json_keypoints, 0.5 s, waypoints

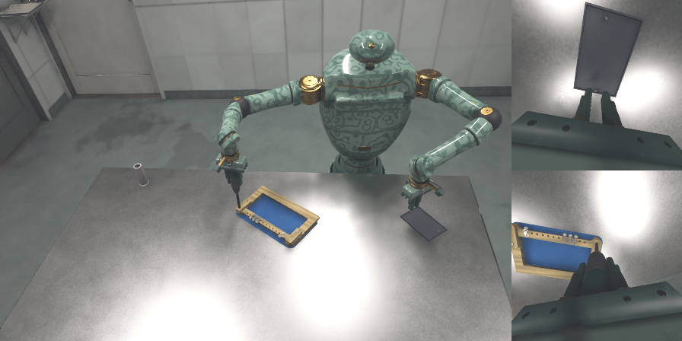R 488 -547 185, 2 -1 -100, -26 -97 1, 35. L 511 150 51, 0 1 -100, 55 -84 -1, 18. Base. Camera 1647 -252 1282, -74 -13 -66, -8 99 -11
{"right": {"points": [486.2, -545.7, 304.5, 495.4, -520.1, 184.4, 481.1, -573.8, 184.7]}, "left": {"points": [511.0, 149.0, 170.9, 521.3, 133.9, 50.8, 500.4, 165.6, 51.0]}, "base": [0.0, 0.0, 0.000]}

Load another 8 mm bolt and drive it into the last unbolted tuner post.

{"right": {"points": [487.1, -546.7, 327.8, 494.4, -524.8, 207.9, 482.8, -568.8, 207.8]}, "left": {"points": [511.6, 148.3, 170.6, 521.9, 133.4, 50.5, 501.0, 165.1, 50.8]}, "base": [0.0, 0.1, 0.000]}
